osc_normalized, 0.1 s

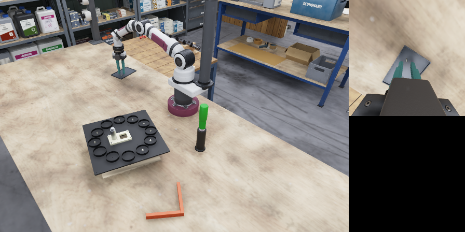R 47 -539 28, 2 3 -100, 64 -77 -1, 20. Camera 798 796 810, -54 -58 -61, -74 67 1

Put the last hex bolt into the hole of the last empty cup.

[-0.001, -0.004, 0.007, 0.032, -0.028, 0.048, 0.50]
